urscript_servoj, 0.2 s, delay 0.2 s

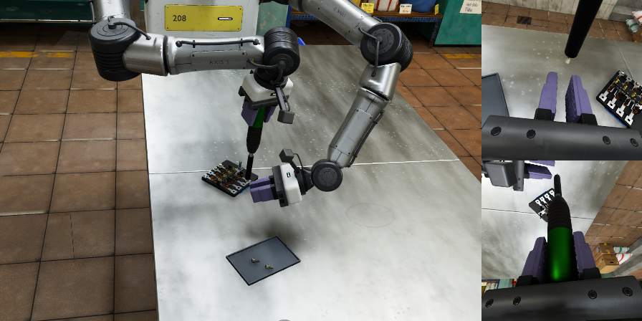R joints 84 3 -81 82 95 -107 60, 471 64 311, -24 -12 -96, 35 -94 3, 31. L joints 86 27 -142 84 -146 -46 31, 482 85 100, -13 -93 -34, -99 14 0, 15. Torso joints 376. Base. Camera 1389 -206 867, -79 21 -58, 20 98 9
servoj([1.4617, 0.0532, -1.4128, 1.4252, 1.6635, -1.8744, 1.0504]) # right
rq_move(171) # right
servoj([1.4932, 0.4789, -2.4851, 1.4689, -2.5457, -0.8092, 0.5465]) # left
rq_move(214) # left
set_torso([0.376])
set_base([0.000, 0.000, 0.0000])

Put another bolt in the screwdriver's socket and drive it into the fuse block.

servoj([1.5396, 0.1964, -1.5203, 1.6703, 1.7840, -1.7558, 1.1459]) # right
rq_move(255) # right
servoj([1.4653, 0.4673, -2.4824, 1.4369, -2.5456, -0.8181, 0.5400]) # left
rq_move(231) # left
set_torso([0.388])
